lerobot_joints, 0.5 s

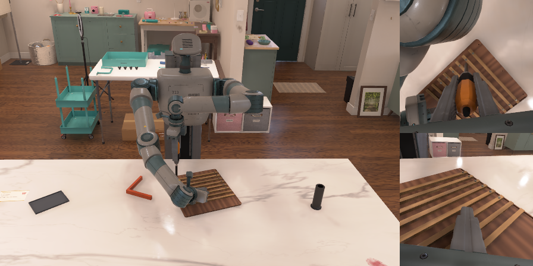R joints 74 -1 -84 28 -48 110 -115, 592 48 790, -76 46 -46, 51 86 0, 0. L joints 102 8 -90 100 -78 89 -18, 510 -75 929, 0 0 -100, -94 35 0, 27. Torso joints 585. Base. Camera 1933 -155 1775, -88 12 -45, 12 99 3
{"right_j1.pos": 74.1, "right_j2.pos": -0.9, "right_j3.pos": -84.1, "right_j4.pos": 27.8, "right_j5.pos": -48.2, "right_j6.pos": 110.1, "right_j7.pos": -115.4, "right_grip.pos": 0, "left_j1.pos": 101.9, "left_j2.pos": 7.5, "left_j3.pos": -90.1, "left_j4.pos": 100.5, "left_j5.pos": -78.5, "left_j6.pos": 89.3, "left_j7.pos": -17.8, "left_grip.pos": 21, "t1.pos": 584.5, "forward.pos": 0.0, "left.pos": 0.0, "turn_left.pos": 0.0}

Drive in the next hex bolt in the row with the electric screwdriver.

{"right_j1.pos": 74.0, "right_j2.pos": -0.8, "right_j3.pos": -84.3, "right_j4.pos": 28.0, "right_j5.pos": -48.5, "right_j6.pos": 109.7, "right_j7.pos": -115.3, "right_grip.pos": 0, "left_j1.pos": 101.9, "left_j2.pos": 7.5, "left_j3.pos": -90.0, "left_j4.pos": 100.3, "left_j5.pos": -78.3, "left_j6.pos": 89.3, "left_j7.pos": -17.9, "left_grip.pos": 13, "t1.pos": 584.3, "forward.pos": 0.0, "left.pos": 0.1, "turn_left.pos": 0.0}
